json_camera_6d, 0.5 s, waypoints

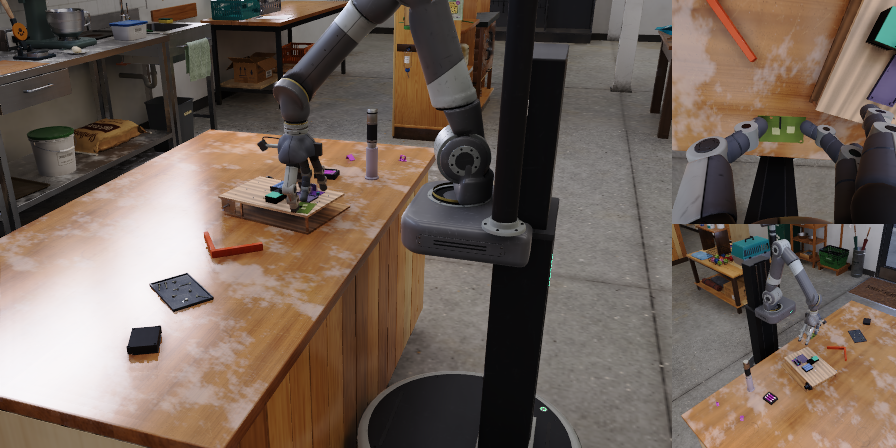R -94 -65 1743, 2 92 39, 30 -38 87, 44, tips 0 -35 176, 30 105 171, 0 33 178, -30 105 171. Base. Camera 751, -2 -92 -39
{"arm": {"position": [-0.094, -0.065, 1.743], "rotation": [-0.953, -0.103, 0.284, 0.301, -0.382, 0.874], "gripper": 0.044, "thumb": [0.000, -0.035, 0.176], "index": [0.030, 0.105, 0.171], "middle": [0.000, 0.033, 0.178], "ring": [-0.030, 0.105, 0.171]}, "base": [0.000, 0.000, 0.000]}

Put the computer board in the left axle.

{"arm": {"position": [-0.093, -0.090, 1.805], "rotation": [-0.625, -0.300, 0.721, 0.780, -0.258, 0.570], "gripper": 0.029, "thumb": [0.000, -0.030, 0.174], "index": [0.030, 0.106, 0.171], "middle": [0.000, 0.026, 0.176], "ring": [-0.030, 0.106, 0.171]}, "base": [0.000, 0.000, 0.000]}
